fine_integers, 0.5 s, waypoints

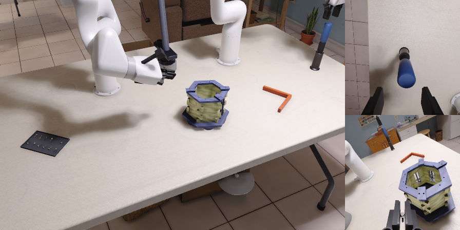R 371 -155 966, 1 93 -37, 93 -15 -35, 6. L 305 697 1045, 0 0 -100, 10 -99 0, 56. Camera 1307 -566 1572, -72 33 -62, 42 91 0
37080,-15505,96604,-16959,-11288,-7786,625,30506,69747,104465,-31360,-1594,19,5566

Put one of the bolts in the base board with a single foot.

37676,-6402,95144,-13482,-12993,-10936,568,30504,69754,104461,-31375,-1427,2,5565
